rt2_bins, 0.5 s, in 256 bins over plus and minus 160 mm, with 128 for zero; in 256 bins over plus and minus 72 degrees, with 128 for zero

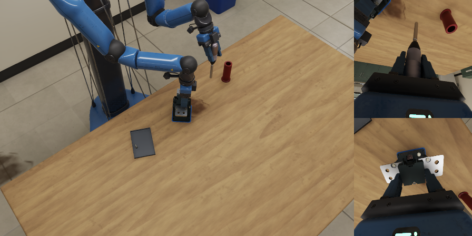R 484 81 110, -4 -4 -100, -74 68 0, 60. L 478 261 265, 46 4 -89, -8 100 1, 39. Base. Camera 1242 -577 1359, -45 37 -81, 64 77 -1

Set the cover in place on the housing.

0 127 127 126 128 128 128 120 128 128 128 128 128 128 252 128 128 128
